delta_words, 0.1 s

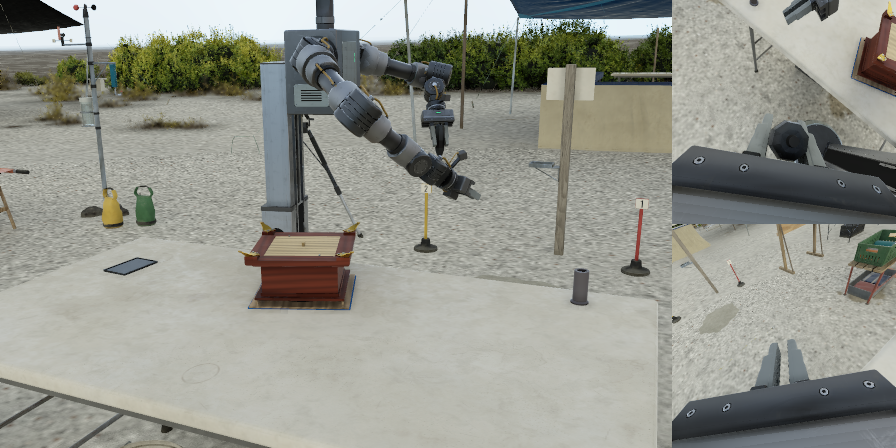R 418 462 2049, 72 50 49, 57 0 -82, 12. L 360 342 2372, 5 82 -57, -100 0 -8, 31. Base. Camera 698, -1 26 97, 100 2 0

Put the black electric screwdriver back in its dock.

R left 12 near 17 cw 2 L left 2 up 1 near 14 cw 2 close 31 B500500506
